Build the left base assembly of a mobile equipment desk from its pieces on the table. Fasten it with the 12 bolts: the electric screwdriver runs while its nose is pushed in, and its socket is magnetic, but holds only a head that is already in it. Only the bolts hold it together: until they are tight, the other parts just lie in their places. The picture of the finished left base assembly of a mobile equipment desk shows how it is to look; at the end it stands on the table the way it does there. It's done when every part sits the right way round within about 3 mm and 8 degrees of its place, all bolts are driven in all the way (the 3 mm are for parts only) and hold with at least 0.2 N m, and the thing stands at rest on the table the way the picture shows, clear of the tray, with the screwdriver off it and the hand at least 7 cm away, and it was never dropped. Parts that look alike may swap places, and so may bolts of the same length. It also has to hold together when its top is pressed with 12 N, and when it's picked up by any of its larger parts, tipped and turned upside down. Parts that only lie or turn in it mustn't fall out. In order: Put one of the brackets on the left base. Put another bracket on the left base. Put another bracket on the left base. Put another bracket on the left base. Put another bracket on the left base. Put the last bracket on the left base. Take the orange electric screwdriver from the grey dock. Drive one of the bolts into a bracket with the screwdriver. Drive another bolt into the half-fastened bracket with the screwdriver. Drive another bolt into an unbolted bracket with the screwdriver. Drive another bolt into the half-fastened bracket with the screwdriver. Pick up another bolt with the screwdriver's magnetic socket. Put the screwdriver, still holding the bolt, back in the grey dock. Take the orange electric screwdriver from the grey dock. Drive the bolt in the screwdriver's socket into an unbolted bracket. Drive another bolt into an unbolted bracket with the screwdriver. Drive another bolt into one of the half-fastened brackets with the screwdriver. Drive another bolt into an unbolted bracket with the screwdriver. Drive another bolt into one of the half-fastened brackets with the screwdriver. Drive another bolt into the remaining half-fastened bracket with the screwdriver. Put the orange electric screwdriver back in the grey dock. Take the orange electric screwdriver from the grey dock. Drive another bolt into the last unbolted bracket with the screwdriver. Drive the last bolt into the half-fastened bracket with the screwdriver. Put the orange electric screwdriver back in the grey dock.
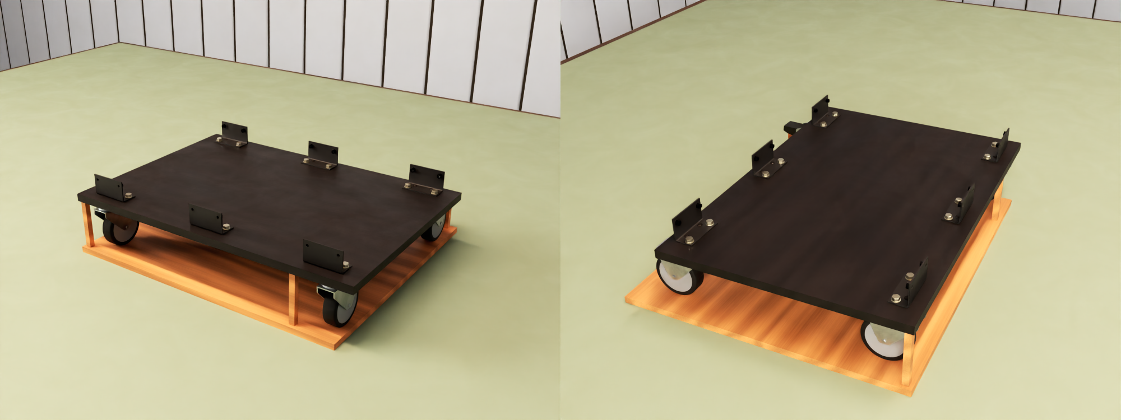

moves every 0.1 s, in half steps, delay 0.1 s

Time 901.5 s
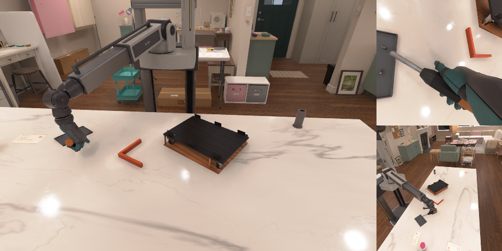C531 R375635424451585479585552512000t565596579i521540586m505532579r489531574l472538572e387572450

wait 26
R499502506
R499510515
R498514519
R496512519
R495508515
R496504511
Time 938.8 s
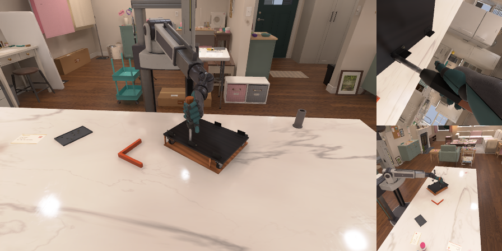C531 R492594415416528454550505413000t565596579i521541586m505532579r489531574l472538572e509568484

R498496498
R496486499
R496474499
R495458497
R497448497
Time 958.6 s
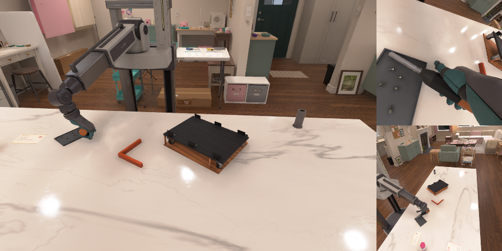C531 R377640448472593476584536540000t566596579i521540586m505532579r489531574l472538572e375576469

R497500503
hold
R498502502
R499504504
R498504502
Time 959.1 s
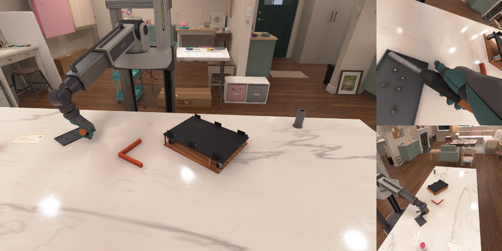C531 R376641449472593477584536540000t566596579i521540586m505532579r489531574l472538572e375576469

R497504503
R497504503
R497504503
R498504502
R498504502
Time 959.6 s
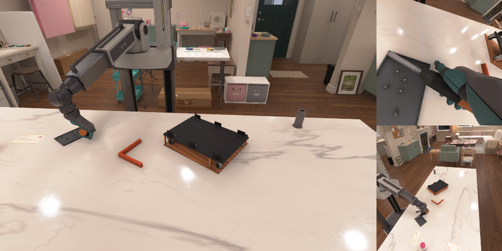C531 R375642450471593478584536540000t566595579i521540586m505532579r489531574l472538572e375577470

hold
hold
R498504500
R500502498
R500500498
R501498496
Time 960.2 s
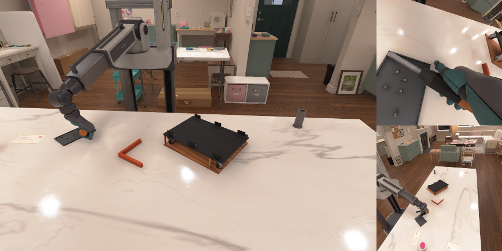C531 R375642450471593478584536541000t566595579i521540586m505532579r489531574l472538572e375578469

R501496496
R503496493
R502492491
R502488489
R499484486
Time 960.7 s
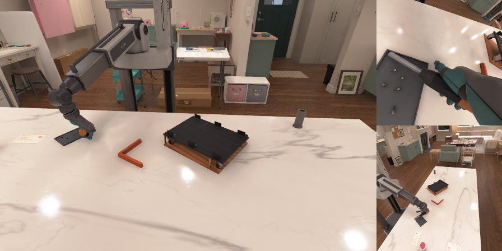C531 R376640448472593477584536540000t566596579i521540586m505532579r489531574l472538572e375576468

R498484480
R497484476
R496482474
R497484476
R498490484
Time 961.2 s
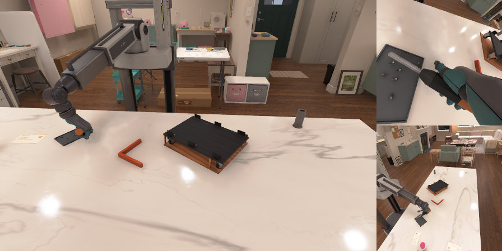C531 R375636443472593476585536540000t566596579i521540586m505532579r489531574l472538572e374573464

hold
R500498498
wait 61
R502498500 B500499500
R504498499 B500498500
R506498499 B500497500
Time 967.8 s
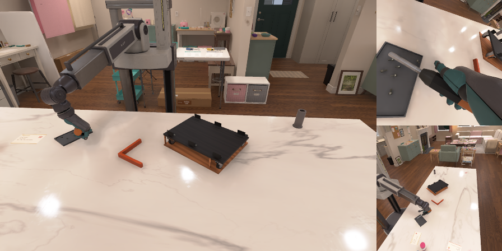C531 R375636441472593476585536540000t566596579i521540586m505532579r489531574l472538572e374572462

R508498498 B500495500
R510498500 B500494500
R512498499 B500494500
R514498499 B500493500
R516498498 B500492500
